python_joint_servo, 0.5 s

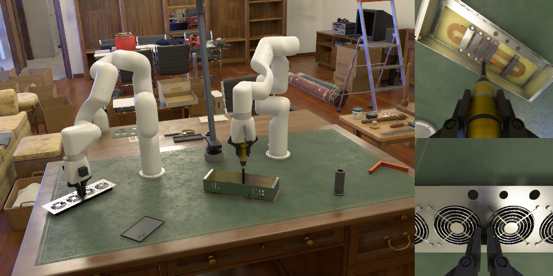R joints -91 0 29 151 0 29 83, 231 -651 52, 0 0 -100, -58 81 0, 7. L joints 29 -9 15 135 3 54 39, 350 45 182, 1 0 -100, -6 -100 0, 32. Camera 1867 -446 856, -91 20 -36, 24 97 -5
right.servo_j([-1.591, 0.004, 0.510, 2.629, -0.004, 0.512, 1.443])
right.gripper.move(0.007)
left.servo_j([0.510, -0.164, 0.261, 2.354, 0.048, 0.938, 0.675])
left.gripper.move(0.032)

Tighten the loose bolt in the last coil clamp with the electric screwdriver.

right.gripper.move(0.000)
left.servo_j([0.509, -0.159, 0.262, 2.368, 0.048, 0.919, 0.675])
left.gripper.move(0.000)
